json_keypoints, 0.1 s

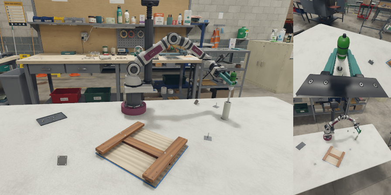R 185 565 999, 86 31 -41, 34 -94 0, 31. Camera 1093 -66 1278, -92 13 -36, 13 99 2
{"arm": {"points": [82.6, 527.4, 1048.2, 176.8, 588.8, 999.2, 194.2, 540.9, 999.1]}}

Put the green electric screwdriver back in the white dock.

{"arm": {"points": [81.8, 527.7, 1018.5, 181.1, 574.6, 969.2, 188.0, 555.7, 969.1]}}
